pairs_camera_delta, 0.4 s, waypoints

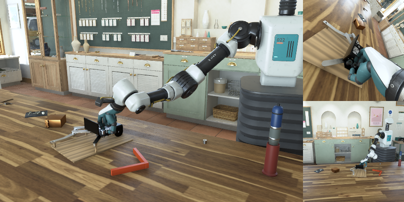R -181 131 1099, 0 96 28, -69 -20 69, 12, tips 18 28 107, 17 66 108, 7 44 71, -10 41 62, -21 40 57. Base. Camera 474, 0 -96 -27

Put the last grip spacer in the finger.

position x=+0 y=-10 z=-3 grip=-1 thumb thumb_x=+0 thumb_y=+0 thumb_z=+0 index index_x=+0 index_y=+0 index_z=+0 middle middle_x=+0 middle_y=+0 middle_z=+2 ring ring_x=+0 ring_y=+0 ring_z=+3 little little_x=+0 little_y=+0 little_z=+3 | base forward=+0 left=+0 turn_left=+0.0
